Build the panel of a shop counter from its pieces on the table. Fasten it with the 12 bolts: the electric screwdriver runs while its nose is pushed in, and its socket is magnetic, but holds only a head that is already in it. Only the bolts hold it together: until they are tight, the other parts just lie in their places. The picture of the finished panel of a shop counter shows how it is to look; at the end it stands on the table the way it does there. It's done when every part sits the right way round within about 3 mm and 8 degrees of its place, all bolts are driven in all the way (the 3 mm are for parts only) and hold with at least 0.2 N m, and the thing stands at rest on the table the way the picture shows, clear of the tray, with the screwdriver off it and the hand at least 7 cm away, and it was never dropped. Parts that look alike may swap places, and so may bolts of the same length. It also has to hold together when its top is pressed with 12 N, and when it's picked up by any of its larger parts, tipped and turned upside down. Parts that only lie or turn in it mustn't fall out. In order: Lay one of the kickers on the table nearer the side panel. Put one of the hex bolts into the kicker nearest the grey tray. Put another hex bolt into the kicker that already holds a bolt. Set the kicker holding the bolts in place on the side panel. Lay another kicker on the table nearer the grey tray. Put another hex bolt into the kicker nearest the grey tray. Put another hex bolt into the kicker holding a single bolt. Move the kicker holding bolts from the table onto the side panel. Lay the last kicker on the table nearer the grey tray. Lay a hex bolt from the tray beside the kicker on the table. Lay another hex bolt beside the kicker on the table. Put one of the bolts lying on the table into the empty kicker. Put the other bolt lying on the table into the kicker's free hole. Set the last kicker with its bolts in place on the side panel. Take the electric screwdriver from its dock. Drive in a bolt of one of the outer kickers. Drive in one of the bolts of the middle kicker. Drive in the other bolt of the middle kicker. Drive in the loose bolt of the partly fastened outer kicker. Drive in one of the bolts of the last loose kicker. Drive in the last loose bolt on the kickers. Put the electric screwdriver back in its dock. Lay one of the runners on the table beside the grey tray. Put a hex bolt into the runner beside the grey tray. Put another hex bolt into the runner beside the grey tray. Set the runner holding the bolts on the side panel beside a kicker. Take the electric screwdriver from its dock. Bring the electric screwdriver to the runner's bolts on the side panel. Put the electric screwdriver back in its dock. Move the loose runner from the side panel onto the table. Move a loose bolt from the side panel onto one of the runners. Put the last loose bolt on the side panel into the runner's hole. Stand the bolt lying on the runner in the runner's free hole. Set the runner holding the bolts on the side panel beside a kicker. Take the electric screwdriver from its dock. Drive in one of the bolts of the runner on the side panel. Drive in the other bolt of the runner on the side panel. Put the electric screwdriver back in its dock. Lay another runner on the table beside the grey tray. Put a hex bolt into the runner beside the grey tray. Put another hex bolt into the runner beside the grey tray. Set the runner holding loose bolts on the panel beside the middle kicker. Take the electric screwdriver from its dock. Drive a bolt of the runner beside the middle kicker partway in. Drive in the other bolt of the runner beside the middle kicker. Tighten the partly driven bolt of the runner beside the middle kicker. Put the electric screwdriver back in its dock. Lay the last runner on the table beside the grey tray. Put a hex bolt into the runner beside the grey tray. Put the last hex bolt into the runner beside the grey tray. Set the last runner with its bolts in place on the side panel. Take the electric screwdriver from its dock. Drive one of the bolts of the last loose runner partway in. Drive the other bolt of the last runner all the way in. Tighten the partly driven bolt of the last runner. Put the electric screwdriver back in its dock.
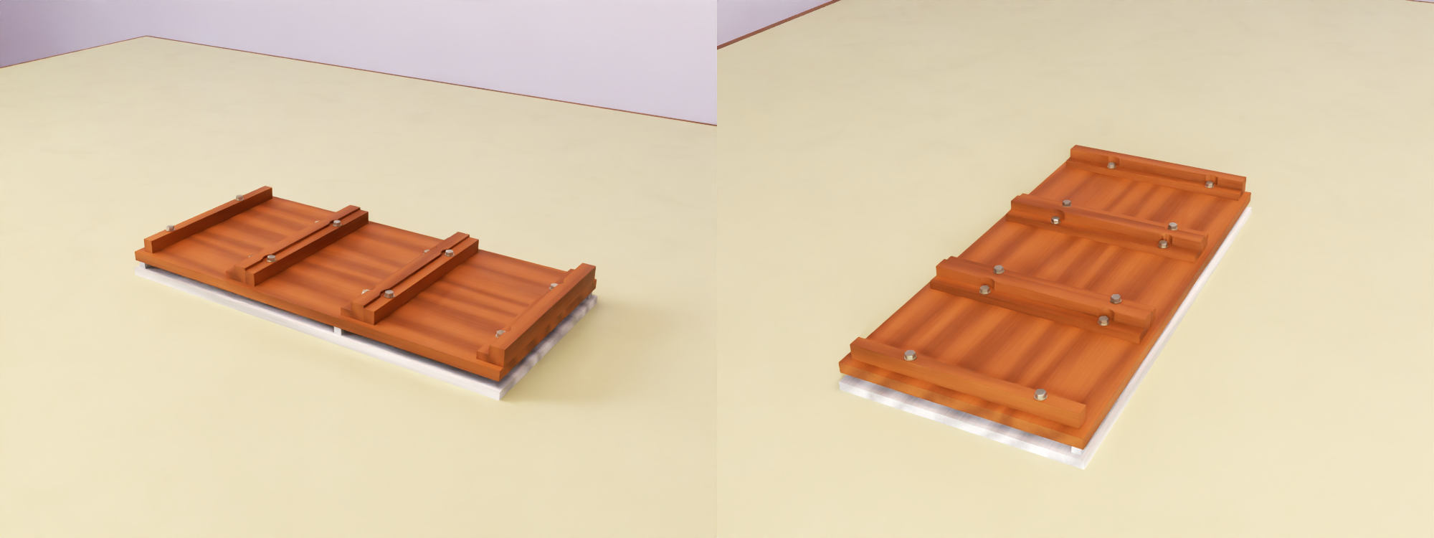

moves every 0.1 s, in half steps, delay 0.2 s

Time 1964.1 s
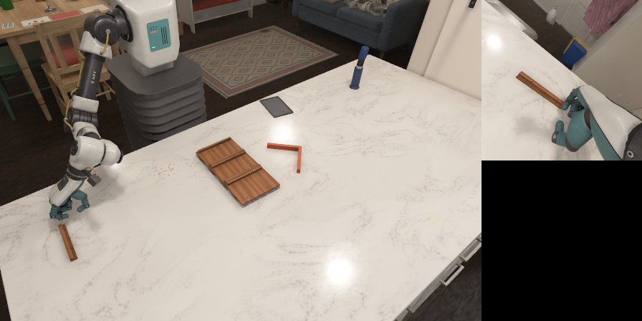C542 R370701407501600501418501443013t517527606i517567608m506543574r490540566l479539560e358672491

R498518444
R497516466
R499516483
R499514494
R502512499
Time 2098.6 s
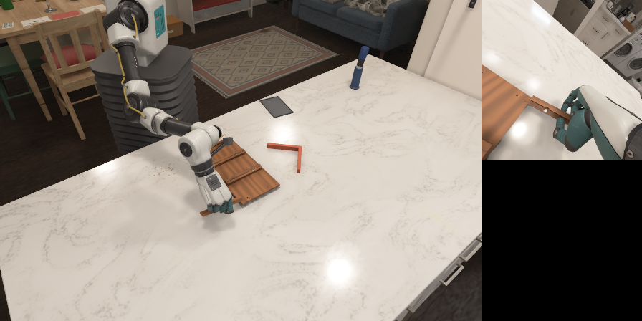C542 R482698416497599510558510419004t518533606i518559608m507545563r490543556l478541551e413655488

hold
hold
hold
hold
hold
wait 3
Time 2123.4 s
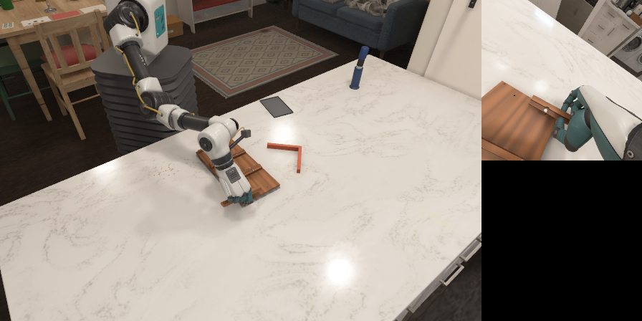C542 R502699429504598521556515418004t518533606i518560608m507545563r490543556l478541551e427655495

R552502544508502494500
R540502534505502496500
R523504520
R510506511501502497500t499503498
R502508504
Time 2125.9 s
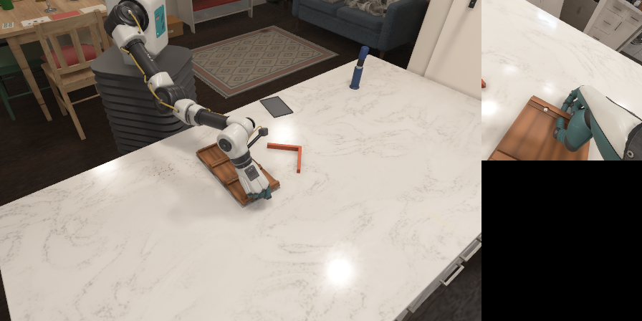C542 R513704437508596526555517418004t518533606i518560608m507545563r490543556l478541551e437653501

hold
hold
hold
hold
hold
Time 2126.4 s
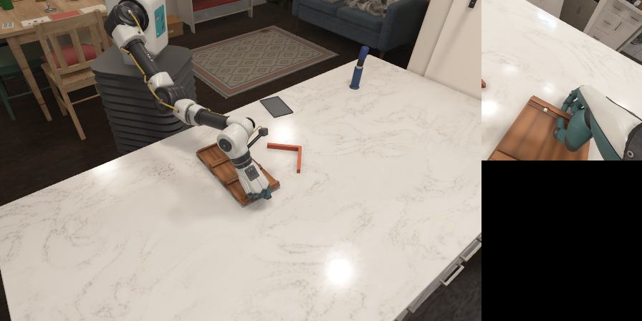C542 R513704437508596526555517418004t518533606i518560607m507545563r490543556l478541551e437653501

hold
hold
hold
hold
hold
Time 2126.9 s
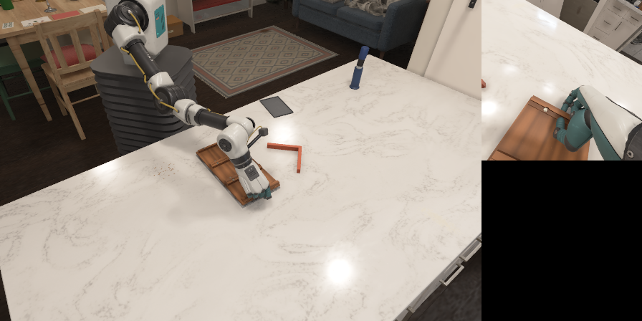C542 R513704437508596526555517418004t518533606i518560607m507545563r490543556l478541551e437653501

hold
hold
hold
hold
hold
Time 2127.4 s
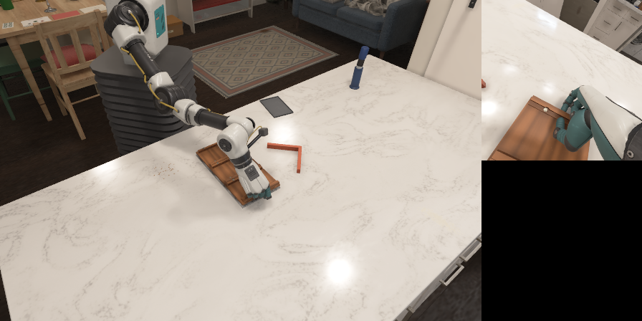C542 R513704437508596526555517418004t518533606i518560607m507545563r490543556l478541551e437653501

hold
hold
hold
hold
hold
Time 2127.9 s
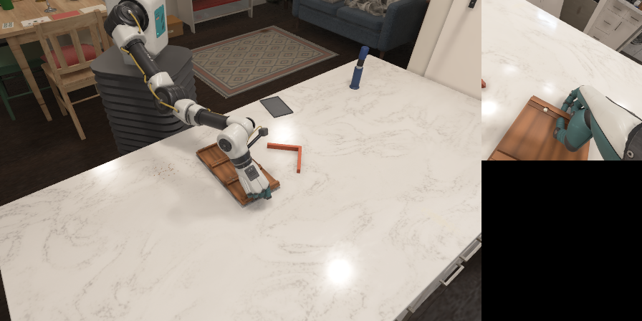C542 R513704437508596526555518418004t518533606i518560607m507545563r490543556l478541551e437653501

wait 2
R497494504
R497492504
R498492501
R497492499500498500500
R497494499
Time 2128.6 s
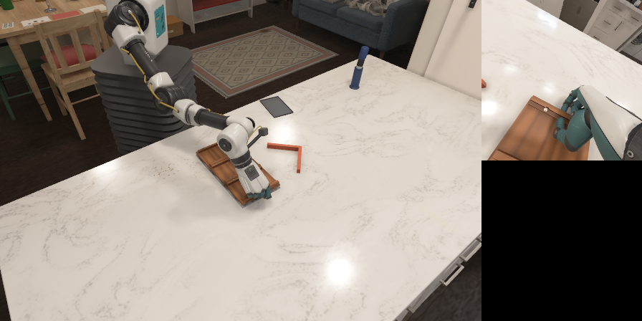C542 R513704437508596526555518418004t518533606i518560608m507545563r490543556l478541551e436653501

hold
R496498502
R497498504
R497500504
R500500504
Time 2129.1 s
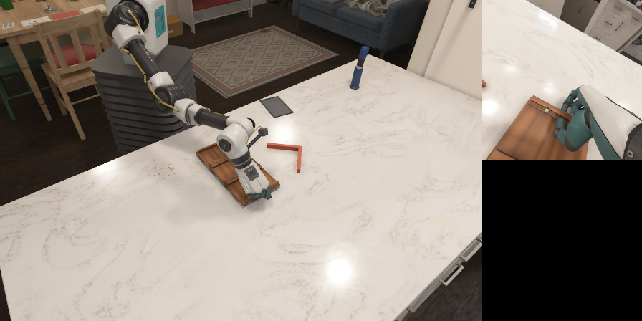C542 R512704437508596526556518419004t518533606i518560608m507545563r490543556l478541551e437653501

hold
hold
hold
hold
hold
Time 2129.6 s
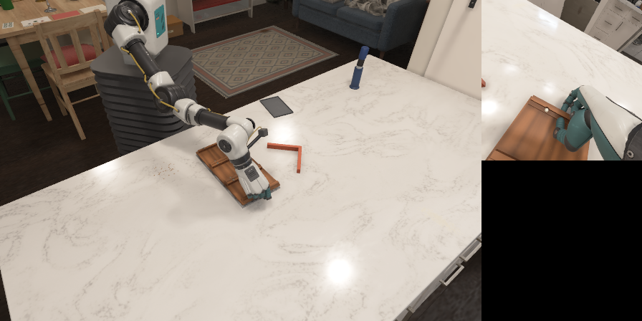C542 R513704437508596526556518419004t518533606i519560607m507545563r490543556l478541551e437653501

hold
hold
hold
hold
hold
hold
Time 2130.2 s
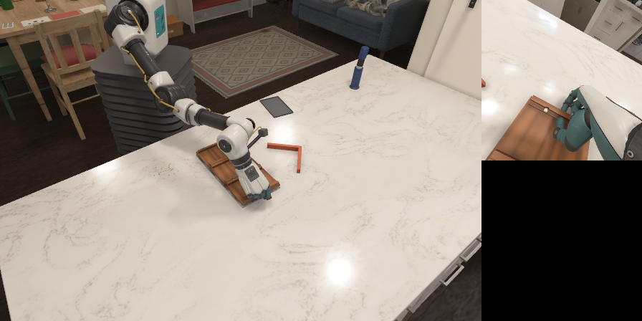C542 R513704437508596526556518419004t518533606i518560607m507545563r490543556l478541551e437653501

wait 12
Rt499503497
hold
hold
hold
Rt499503499
Rt500501499i500498499
Rt500499500i500501500
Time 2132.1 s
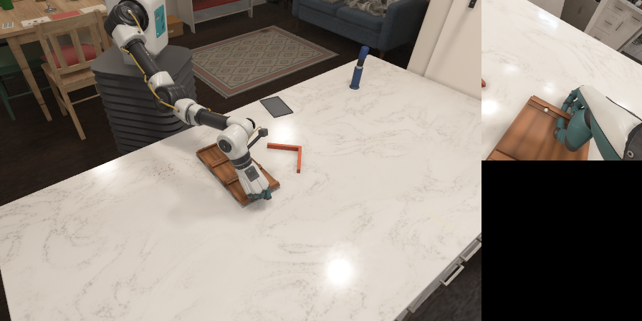C542 R513704437508596526556518419004t518533606i518560608m507545563r490543556l478541551e437653501

Rt500497501i500503500
hold
Rt500499500i500502500m500499503r500499503l500499502
Rt500497499i499504500m500499507r500499505l500499504
Ri499504500m500498507r500499505l500499504
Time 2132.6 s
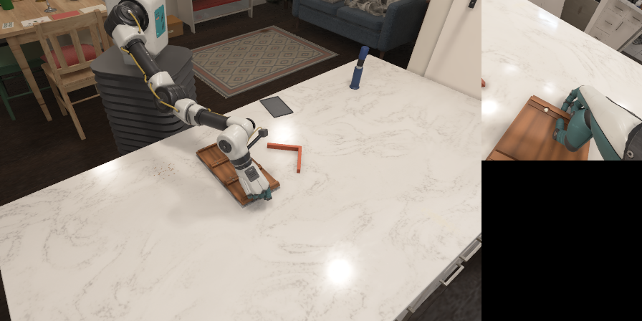C542 R513705437508596526556518419008t518530607i518562607m507545563r490543555l479541551e437653501

R496492502t499497500m500500506r500499506l500499505
R496488502m500500505r500499505l500499504
R497484504i500501500r500499504l500499504
R495476503496500502500
R488466499492500502500r500500501
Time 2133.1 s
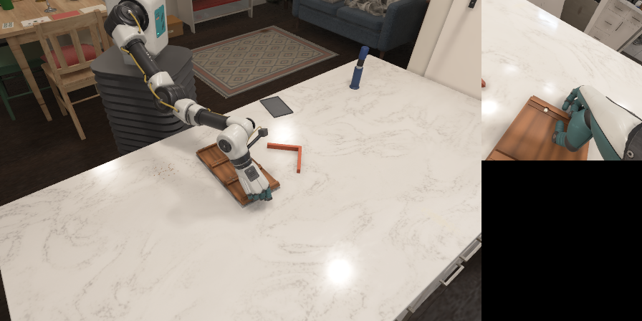C542 R512703437508596526556518419013t517527606i517567607m507543574r490541565l478539559e437653501

R471460494484500503500r500500501
R453464493478498506500
R439474493473498508500
R436484495474498510500
R448496498477500508500
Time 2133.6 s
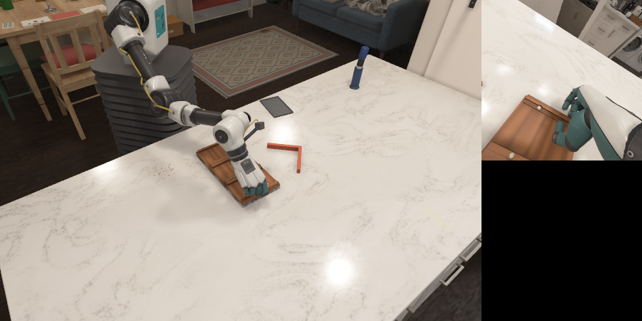C542 R506697435505599514556509418013t517527606i517567607m507543574r490540566l478539560e426660499

R464500499485500507500
R481502502493500503500
hold
hold
R498494501
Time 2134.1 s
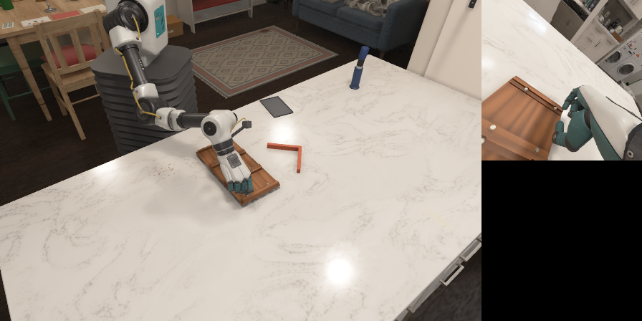C542 R496697433500600500556501417013t517527606i517567607m507543574r490540566l478539560e418665499

hold
hold
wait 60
R501494506497498499500
R502492510493494499500
R506488522488488499500
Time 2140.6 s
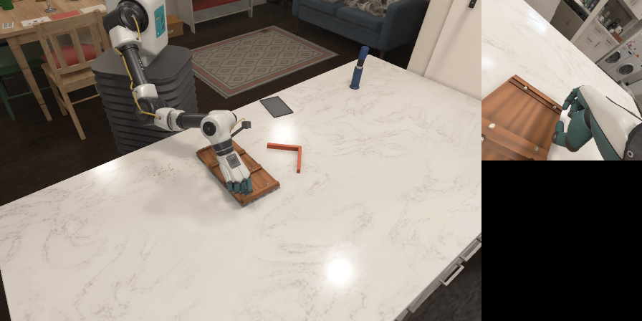C542 R496697433500600500556501417013t517527606i517567607m507543574r490540566l478539560e418665499

R508486532484484499500
R516484543477478498500
R521482550472474497500
R524480551471472496500
R523480549471470496500
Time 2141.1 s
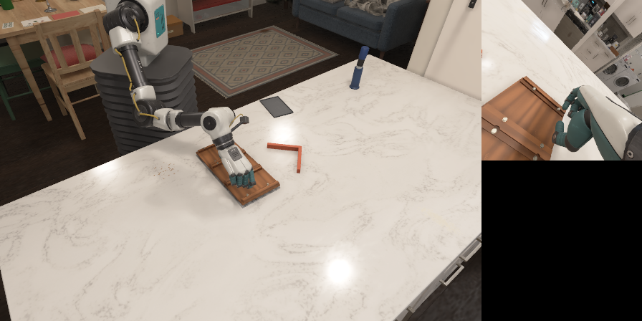C542 R499694439502599487566489426013t517527606i517567607m507543574r490540566l478539560e414670504

R521480550472470497500
R519480551472472497500
R520478552471472496500
R520480552471470496500
R522478552471470496500
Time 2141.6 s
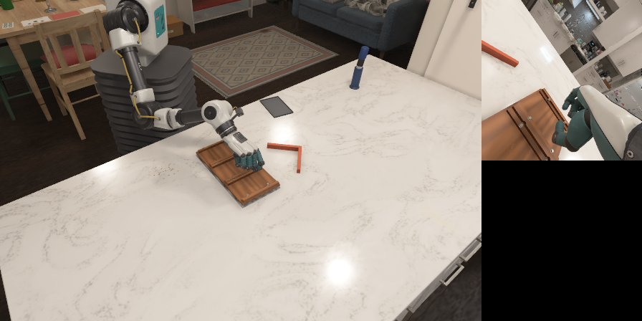C542 R505689451512592463582470452013t517527606i517567607m507543574r490540566l478539560e410677512

R521480550471472496500
R521480550471472496500
R519482551472470497500
R520478548472470497500
R521480550471472496500
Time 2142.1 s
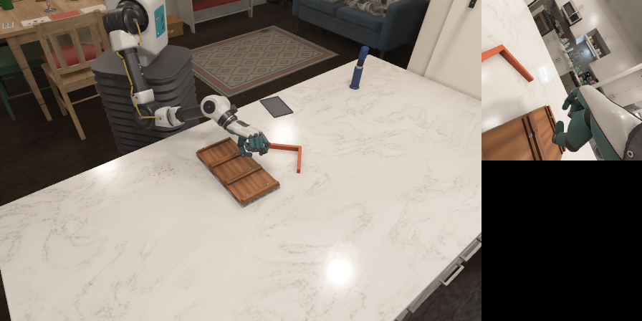C542 R511685462524581447589460479013t517527606i517567607m507543574r490540566l478539560e408682520

R522480547471472496500
R520484548471470496500
R519484546471470496500
R519486546471470496500
R519484546471472496500
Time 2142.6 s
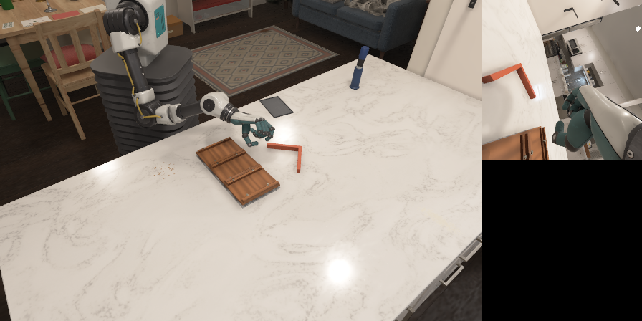C542 R517681473541566437589456512013t517527606i517567607m507543574r490540566l478539560e406685527

R519486546472472497500
R519484546472470497500
R519484546471470496500
R518484544470470496500
R517482545470470496500
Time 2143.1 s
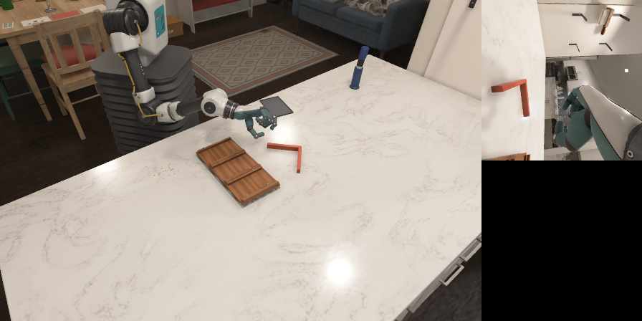C542 R523677484558549435581461543013t517527606i517567607m507543574r490540566l478539560e406686532

R519480546472470497500
R521482545472470497500
R521482545472470497500
R520482544471470496500
R518480543471470496500
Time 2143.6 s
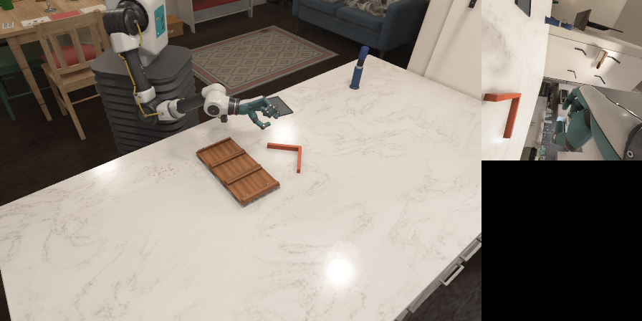C542 R529672496576530443564474572013t517527606i517567607m507543574r490540566l478539560e407686532

R518478543470470496500
R518480543471470498500
R519482540472470497500
R518486538474474497500
R518486534477476498500
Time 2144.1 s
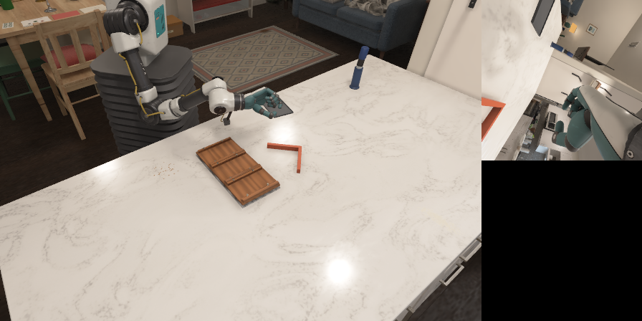C542 R534668506588517456546491589013t517527606i517567607m507543574r490540566l478539560e410685530

R513490527484482499500
R510490517488488499500
R504494509
R501494506497496499500
R499496503
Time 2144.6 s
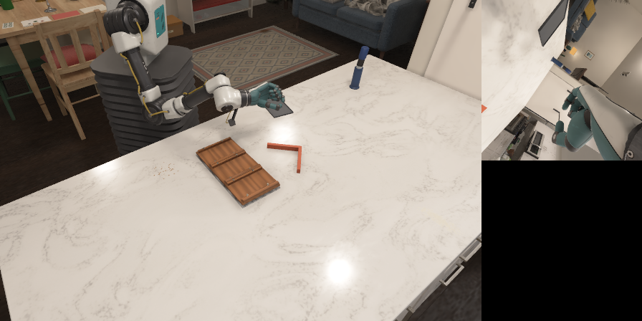C542 R538666512594509468531504595013t517527606i517567607m507543574r490540566l478539560e414683529

hold
hold
hold
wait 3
B501503500
B504509500
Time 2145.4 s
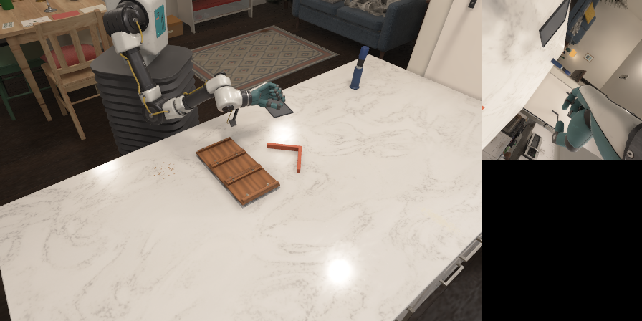C542 R538666512595509470530505595013t517527606i517567607m507543574r490540566l478539560e414683528

B507517500
B510524499
B512531499
B515538499
B518545500
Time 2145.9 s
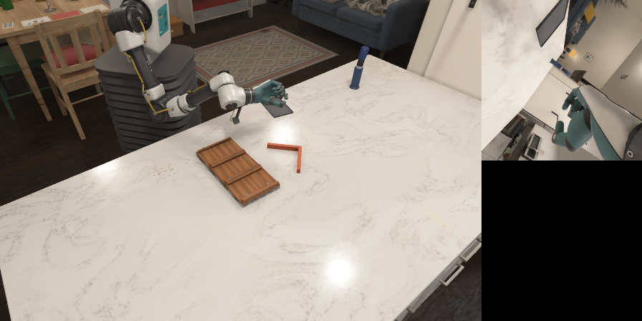C542 R543666519595509469530505595013t517527606i517567607m507543574r490540566l478539560e421683537

B521550499
B523555499
B524560499
B525563499
B527567499
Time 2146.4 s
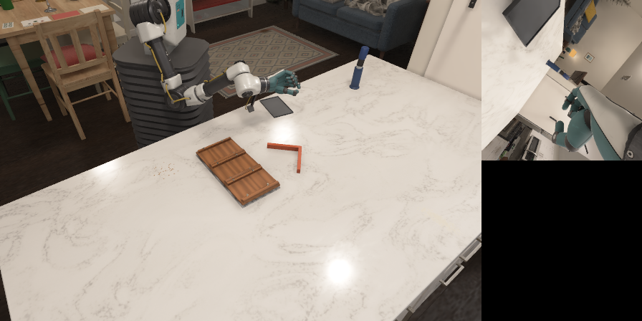C542 R559666541595509469531505595013t517527606i517567607m507543574r490540566l478539560e438683560

B528568499
B527568499
B527568498
B527568498
B527565499
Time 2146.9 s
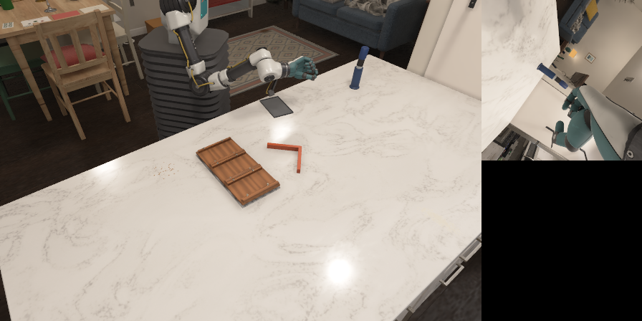C542 R581666571595509469531505595013t517527606i517567607m507543574r490540566l478539560e460683591

B526563499
B524559499
B522555499
B519549500
B518544499
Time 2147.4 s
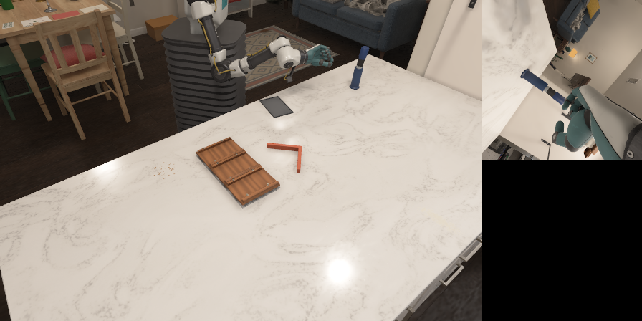C542 R604666601594509468531505595013t517527606i517567607m507543574r490540566l478539560e480683618

B515537499
B513531499
B509523500
B506516500
B503508500
